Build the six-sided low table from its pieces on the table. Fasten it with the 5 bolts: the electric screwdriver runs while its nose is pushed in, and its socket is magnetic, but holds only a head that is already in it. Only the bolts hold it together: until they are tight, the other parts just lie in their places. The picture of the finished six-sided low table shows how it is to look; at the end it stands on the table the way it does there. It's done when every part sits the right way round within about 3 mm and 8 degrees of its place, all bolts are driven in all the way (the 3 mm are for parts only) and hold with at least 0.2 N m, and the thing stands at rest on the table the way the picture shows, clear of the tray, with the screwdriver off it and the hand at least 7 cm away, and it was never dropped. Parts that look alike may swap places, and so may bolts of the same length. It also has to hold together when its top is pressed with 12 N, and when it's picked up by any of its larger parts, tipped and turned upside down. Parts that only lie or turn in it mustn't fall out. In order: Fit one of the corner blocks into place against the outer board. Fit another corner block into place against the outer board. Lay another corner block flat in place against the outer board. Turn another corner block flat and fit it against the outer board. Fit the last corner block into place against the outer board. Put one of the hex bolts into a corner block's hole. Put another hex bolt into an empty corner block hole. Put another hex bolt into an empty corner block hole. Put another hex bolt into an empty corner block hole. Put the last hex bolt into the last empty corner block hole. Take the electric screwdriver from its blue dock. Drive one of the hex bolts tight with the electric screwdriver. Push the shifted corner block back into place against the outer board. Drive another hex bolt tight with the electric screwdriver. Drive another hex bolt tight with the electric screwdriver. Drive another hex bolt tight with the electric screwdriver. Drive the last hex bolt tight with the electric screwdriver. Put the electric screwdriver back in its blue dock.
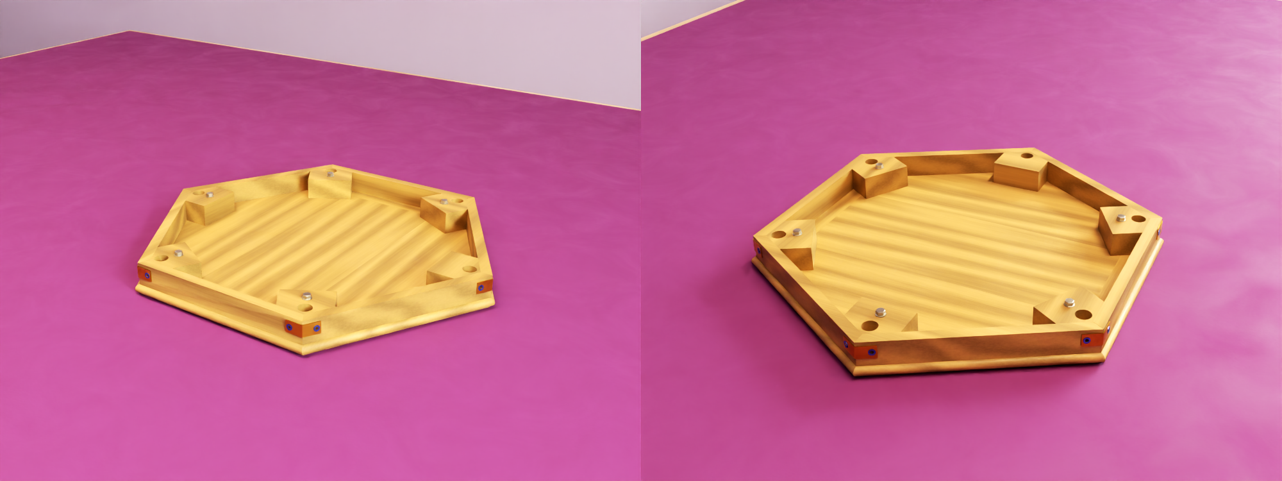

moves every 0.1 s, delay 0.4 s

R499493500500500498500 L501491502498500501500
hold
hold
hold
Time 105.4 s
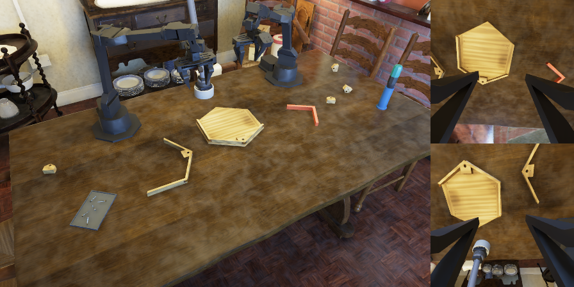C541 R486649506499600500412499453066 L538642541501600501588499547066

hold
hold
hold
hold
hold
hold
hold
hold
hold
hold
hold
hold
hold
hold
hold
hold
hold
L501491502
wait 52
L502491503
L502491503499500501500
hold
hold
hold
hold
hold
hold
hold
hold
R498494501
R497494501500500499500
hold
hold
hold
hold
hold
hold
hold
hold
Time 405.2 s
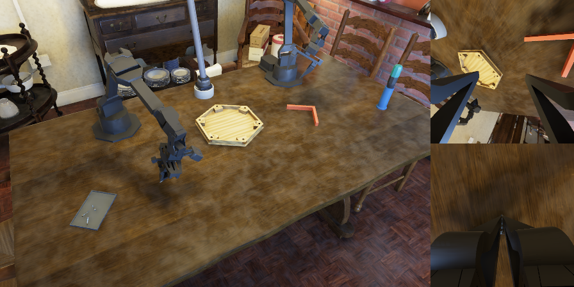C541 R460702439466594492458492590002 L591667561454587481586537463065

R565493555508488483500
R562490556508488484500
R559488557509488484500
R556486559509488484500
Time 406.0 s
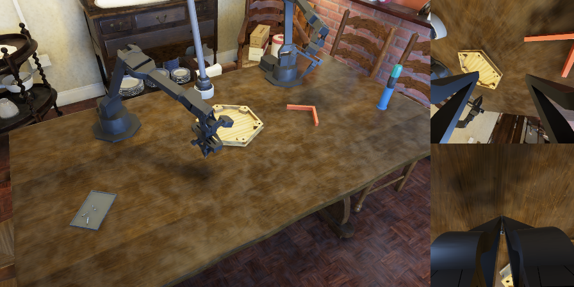C541 R498702471497600507435493575002 L591667561454587481586537463065

R546484567510489485500
R544482570511490485500
R540481572511490485500
R536483575511491486500
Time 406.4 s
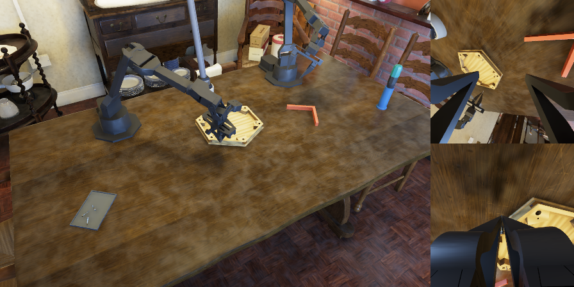C541 R512699489510598518426495567002 L591667561454587481586537463065

R532486577511491486500
R530488578512492487500
R528489577512493487500
R524490575512494488500
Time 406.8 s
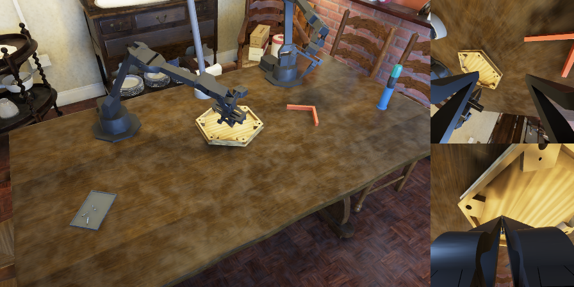C541 R523696510519593531419498558002 L591667561454587481586537463065

R521493571512494489500
R514503556
R508515539507497495500
R504519521
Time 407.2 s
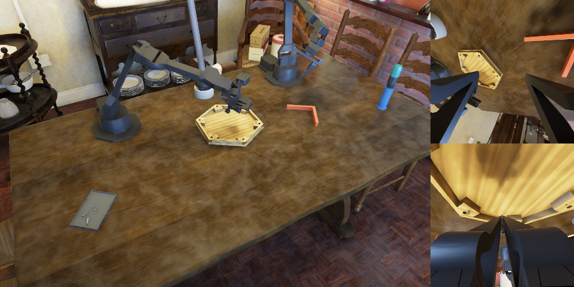C541 R531695533526586543414501551002 L591667561454587481586537463065

R501519510
R501512504
hold
hold
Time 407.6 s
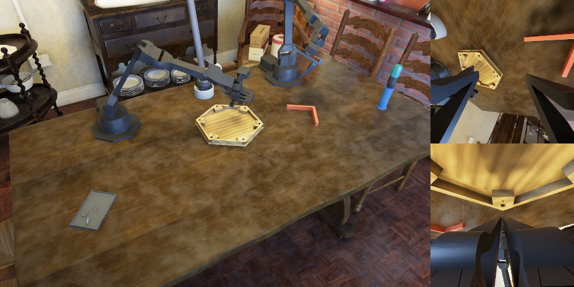C541 R535698549530580552412503547002 L591667561454587481586537463065

hold
hold
hold
hold
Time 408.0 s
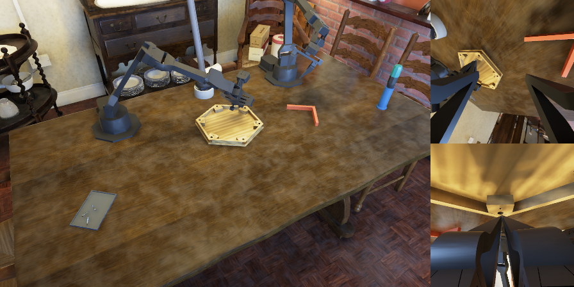C541 R535702551530579553412502547002 L591667561454587481586537463065

hold
hold
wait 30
R502496500
R501497498500500498500
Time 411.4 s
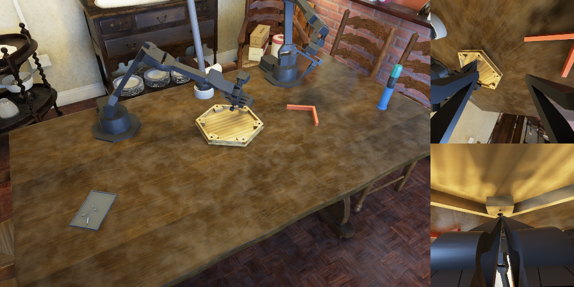C541 R535703551530579553412502547002 L591667561454587481586537463065

R501497497
hold
R502496497500501499500
hold
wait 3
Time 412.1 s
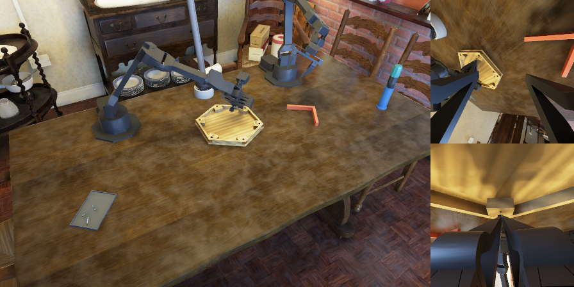C541 R535703550530579553411503546002 L591667561454587481586537463065

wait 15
R502495499
R502497498
R502499498
R502501498
R502501498
hold
hold
hold
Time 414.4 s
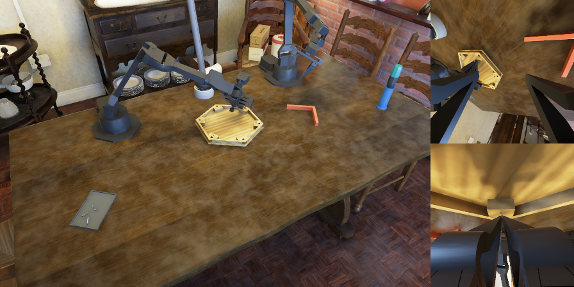C541 R535704550530579553411503546002 L591667561454587481586537463065

hold
hold
hold
hold
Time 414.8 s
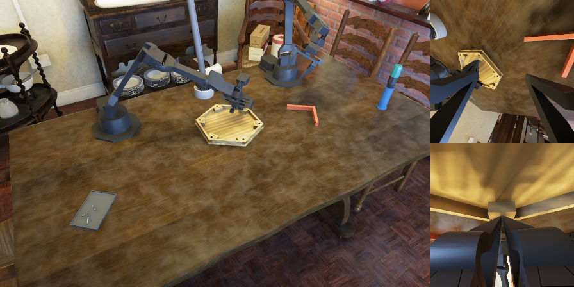C541 R535705550530579553411503546002 L591667561454587481586537463065

hold
hold
hold
hold
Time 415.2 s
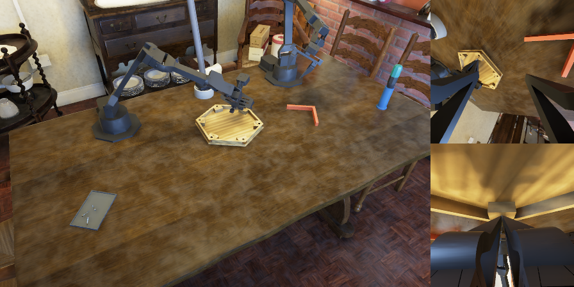C541 R535705550530579553411503546002 L591667561454587481586537463065

hold
hold
hold
hold
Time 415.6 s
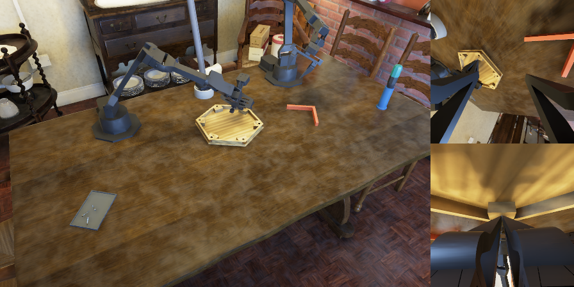C541 R535705550530579553411503546002 L591667561454587481586537463065

hold
hold
R502496499
hold
hold
R502497499
R502499499501501499500
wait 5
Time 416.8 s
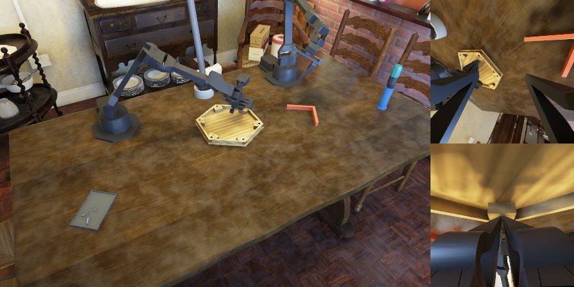C541 R535706550530579553412502547002 L591667561454587481586537463065

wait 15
R502496499501500498500
R502497499
hold
R502497499501501499514
R501496499501501499509
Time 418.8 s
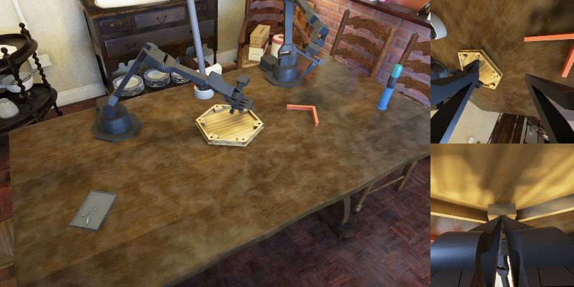C541 R535706550530579553412502547002 L591667561454587481586537463065

hold
hold
hold
hold
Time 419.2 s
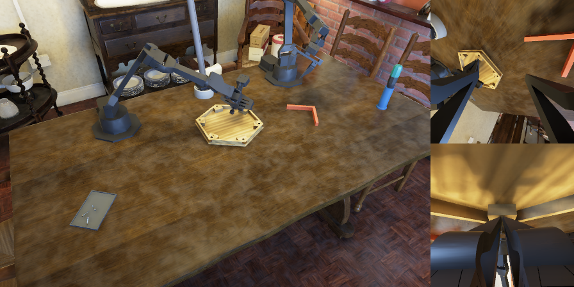C541 R535706550530579554411502546011 L591667561454587481586537463065

hold
hold
hold
hold
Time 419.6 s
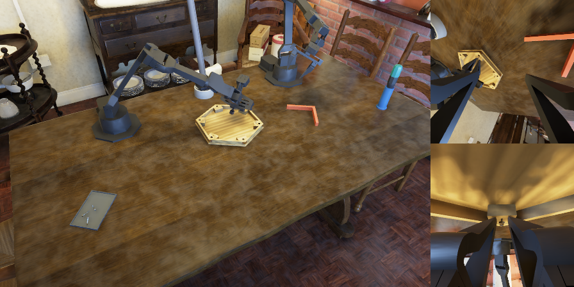C541 R535706550530578554412502547011 L591667561454587481586537463065

hold
hold
hold
hold
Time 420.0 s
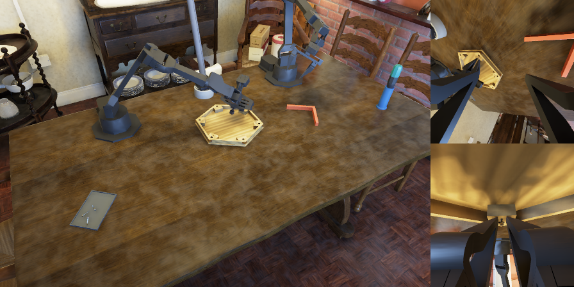C541 R535706550530578554412502547011 L591667561454587481586537463065

hold
hold
hold
hold
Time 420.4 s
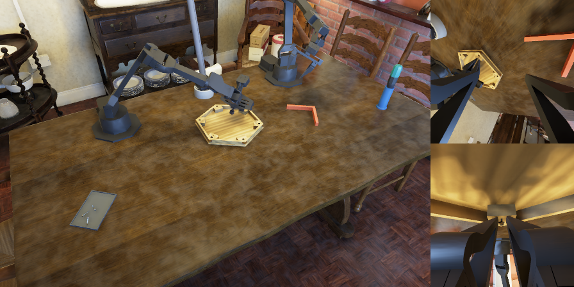C541 R535706550530578554412502547011 L591667561454587481586537463065

hold
hold
hold
hold
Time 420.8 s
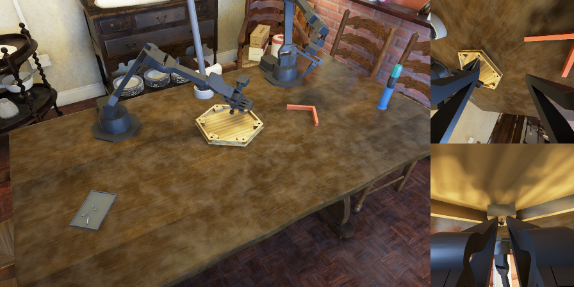C541 R535706550530578554412502547011 L591667561454587481586537463065

hold
hold
hold
hold
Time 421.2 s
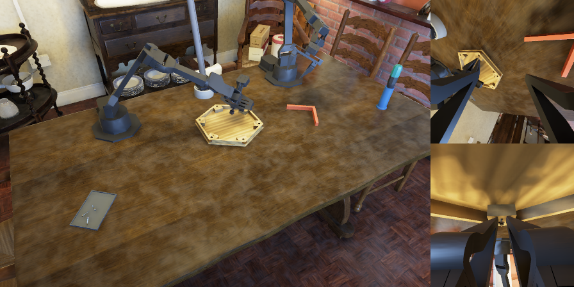C541 R535706550530578554412502547011 L591667561454587481586537463065

hold
hold
hold
hold
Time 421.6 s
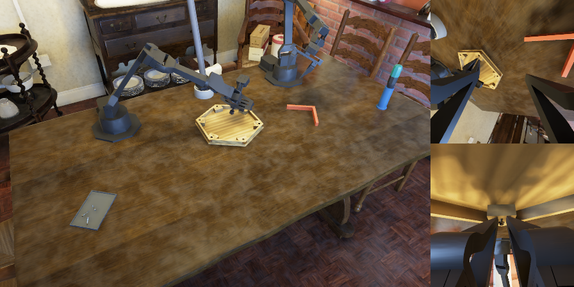C541 R535706550530578554412502547011 L591667561454587481586537463065

hold
hold
hold
hold
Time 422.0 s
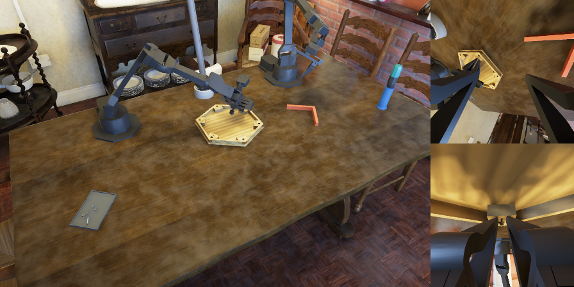C541 R535706550530578554412502547011 L591667561454587481586537463065

hold
hold
hold
hold
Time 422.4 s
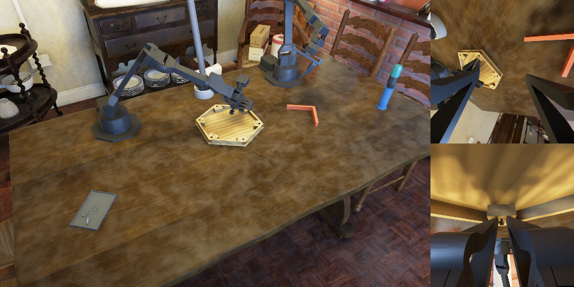C541 R535706550530578554412502547011 L591667561454587481586537463065

hold
hold
hold
hold
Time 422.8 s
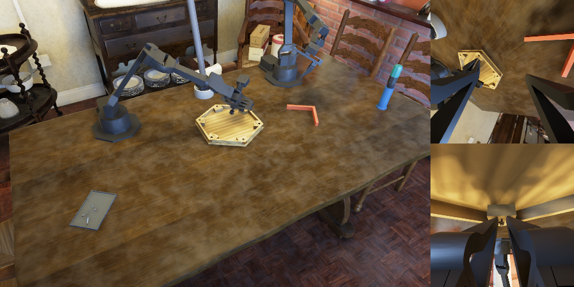C541 R535706550530578554412502547011 L591667561454587481586537463065

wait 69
R502493498
R501480496499500497500
R500465493499500496500
R499448488
R500436481499501496500
R499445464498504499500
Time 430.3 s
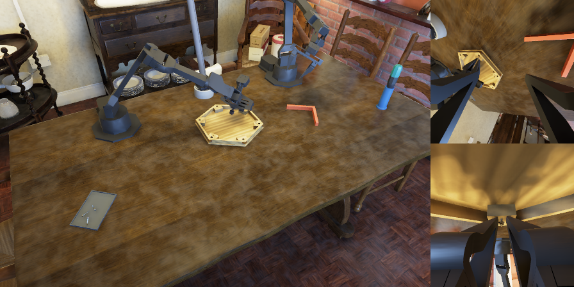C541 R535706550531578554412502547011 L591667561454587481586537463065

R499464446497507503500
R496478430496509507500
R493482422495510508500
R490485420495511509500
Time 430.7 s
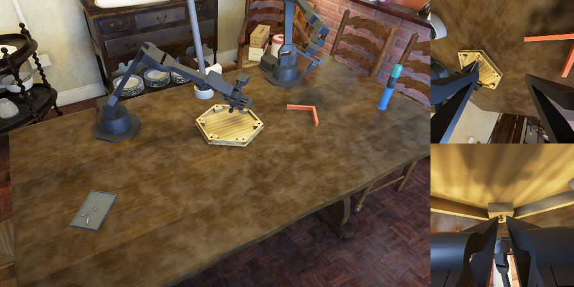C541 R533701547529579554412500547011 L591667561454587481586537463065

R487489420494512510500
R485493421494513511500
R482496422494513512500
R479498425495514512500
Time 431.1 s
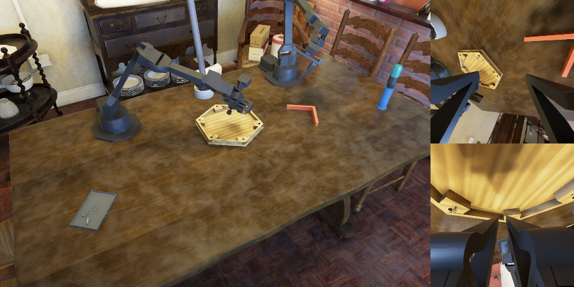C541 R530697525524585547417493556011 L591667561454587481586537463065

R475499426495514513500
R472499428495515513500
R469499428495515513500
R465499429495515513500
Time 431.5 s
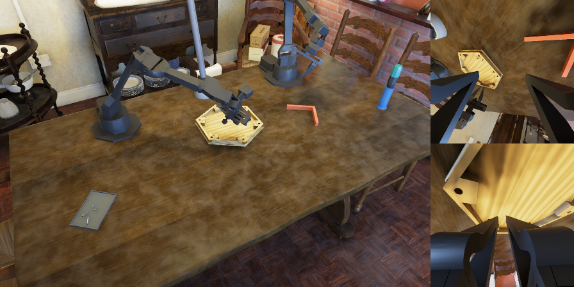C541 R525697505519589541426486566011 L591667561454587481586537463065

R461498430495516513500
R458497432495516514500
R456497433495517514500
R454496434495517514500
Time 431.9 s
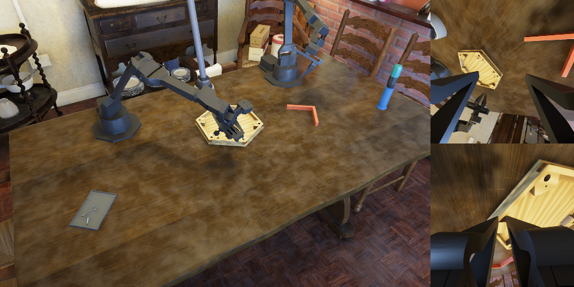C541 R516699483510593534440478577011 L591667561454587481586537463065

R452497436495518514500
R449496439496518515500
R446495442496519515500
R443493446496519515500
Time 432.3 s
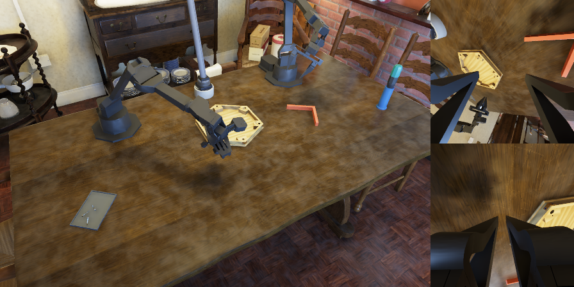C541 R501700461499596529460473588011 L591667561454587481586537463065

R439493450496520515500
R436492452496520516500
R434492454496521516500
R434491457496521516500
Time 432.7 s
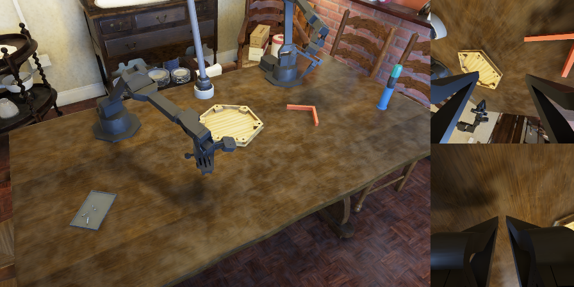C541 R487701446489596527479471593011 L591667561454587481586537463065

R433490460496521516500
R432487464497522517500
R431485467497522517500
R429486471497523518500
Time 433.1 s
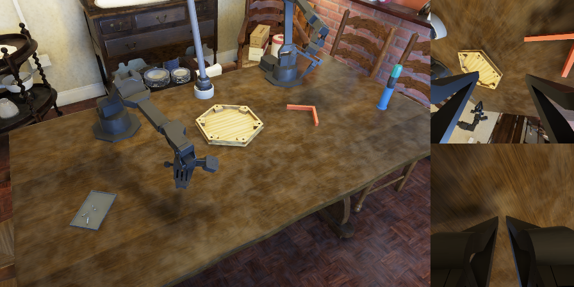C541 R467701433478593528505472596011 L591667561454587481586537463065

R427487474497523518500
R424489477498524518500
R421489479498524518500
R420490481498524519500
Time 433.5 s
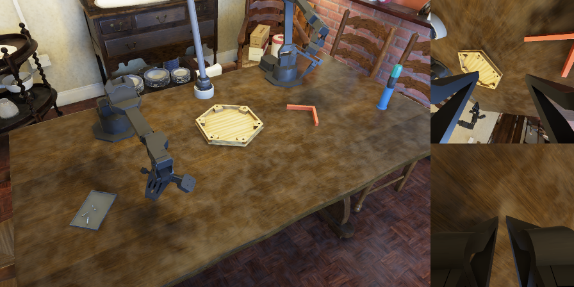C541 R447699423468589533531477592011 L591667561454587481586537463065

R422491483498524519500
R431494488499522517500
R443499492499519515500
R461505496499513510500
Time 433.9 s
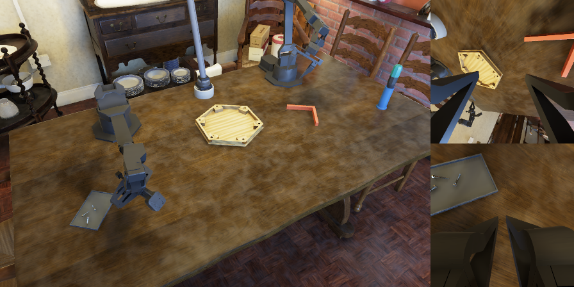C541 R424697416460582541556487582011 L591667561454587481586537463065

R478510498
R490508499499503502500
hold
R498501500
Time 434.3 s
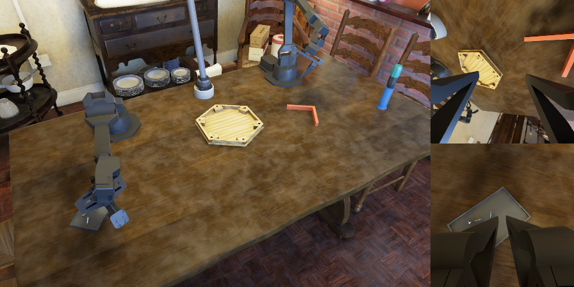C541 R404697413456574551574498567011 L591667561454587481586537463065

hold
hold
hold
hold
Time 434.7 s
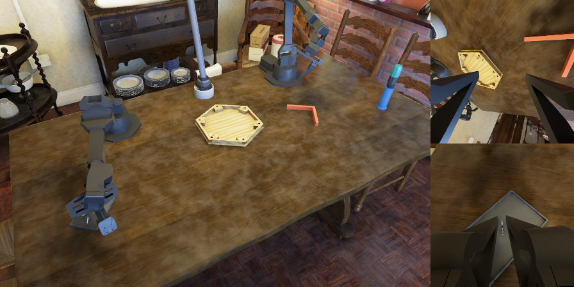C541 R400701413456573552577501564011 L591667561454587481586537463065

hold
hold
hold
hold
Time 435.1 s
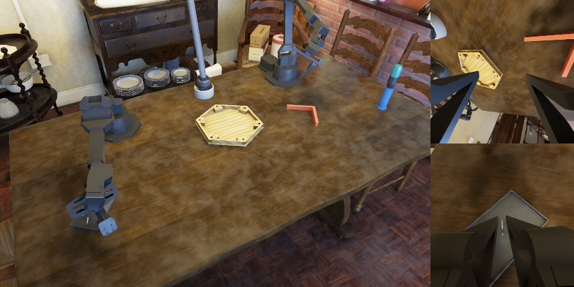C541 R400701413456573552577501564011 L591667561454587481586537463065

hold
hold
hold
hold
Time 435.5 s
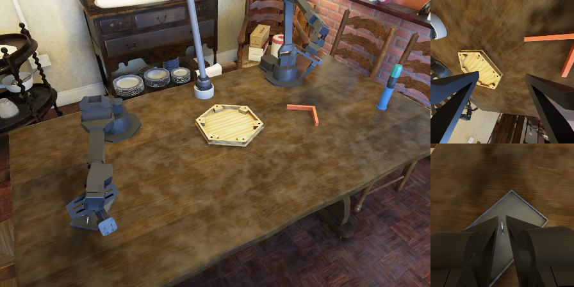C541 R400701413456573553577501564011 L591667561454587481586537463065

hold
hold
hold
hold
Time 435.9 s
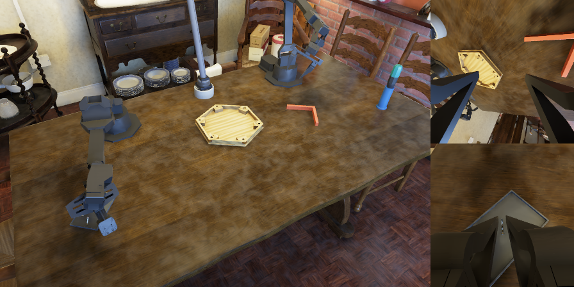C541 R400701413456573553577501564011 L591667561454587481586537463065

hold
hold
hold
hold
